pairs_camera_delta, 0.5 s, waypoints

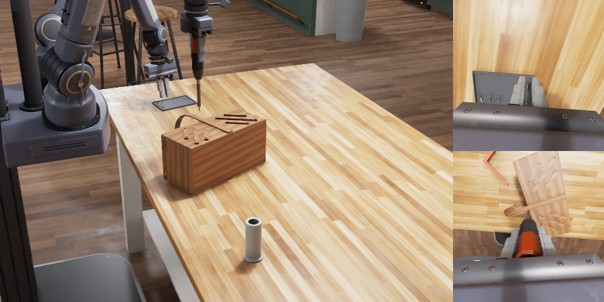R -83 -274 1848, 1 90 44, 49 38 -78, 32. L -229 -210 2373, 13 93 35, -87 27 -41, 11. Base. Camera 1673, -1 -90 -44

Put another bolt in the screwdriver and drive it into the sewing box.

R: position x=+27 y=+42 z=-65 rotation rx=-0.3 ry=+8.9 rz=+4.7 grip=-31 | L: position x=-12 y=+9 z=+45 rotation rx=+6.1 ry=-0.5 rz=+7.0 | base forward=+0 left=+0 turn_left=+0.0
